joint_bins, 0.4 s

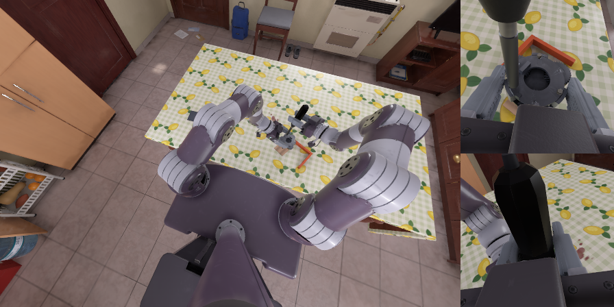R joints 18 35 47 80 -84 -72 19, 515 -116 271, 47 84 -26, 87 -49 -2, 38. L joints -18 69 25 65 -83 -55 23, 475 -140 118, 2 -87 -50, -100 -2 -1, 80. Torso joints 798. Base. Camera -3 18 889, 35 13 -93, 35 -94 0

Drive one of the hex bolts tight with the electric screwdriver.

129 130 128 126 127 128 128 77 128 128 128 128 128 128 128 195 128 128 128 128
